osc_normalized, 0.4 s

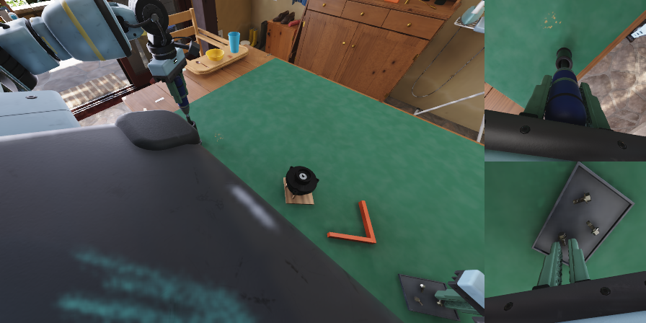R 487 -335 21, 0 1 -100, 19 98 1, 10. L 365 545 234, 4 -5 -100, -86 -51 -1, 37. Head 45 55. Camera 152 51 569, 41 41 -82, 71 -71 0

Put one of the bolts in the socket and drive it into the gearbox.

[0.000, 0.000, 0.000, 0.000, 0.000, 0.000, 0.81, 0.003, 0.004, 0.289, 0.000, 0.000, 0.000, 0.51, 0.000, 0.000]
